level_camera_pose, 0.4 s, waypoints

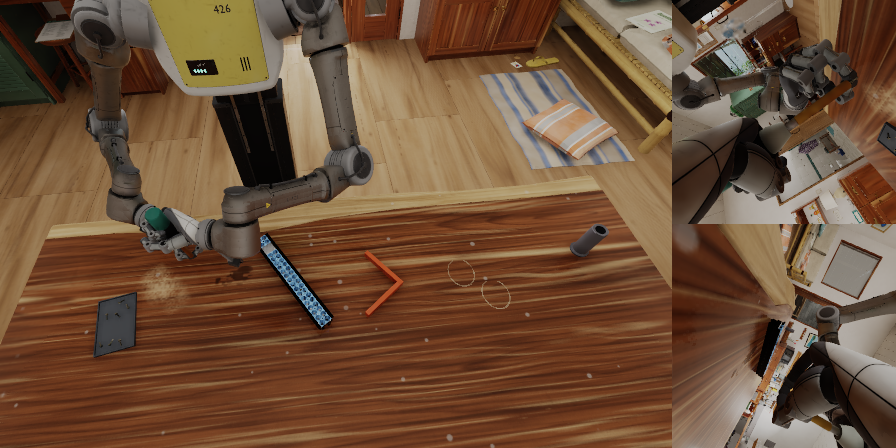R -386 774 430, 45 22 -86, 89 -3 46, 0, tips 19 45 123, 20 56 124, 7 47 72, -11 45 64. L -441 641 383, -88 8 -47, 48 3 -88, 0, tips 22 -63 116, 21 -40 74, 6 -39 73, -10 -35 67. Base. Camera 869, -2 83 56, 100 2 0
R404693358545522414589497546000t500500500i500500500m500500500r500500500 L390660346412508453548503412000t500500500i500500500m500500500r500500500 B500500500

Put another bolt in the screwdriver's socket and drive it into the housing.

R404693358542522412591497542000t502504498i501495498r500499501 L390660346412509453548502412000t501492495i501493486m499489490r500491490
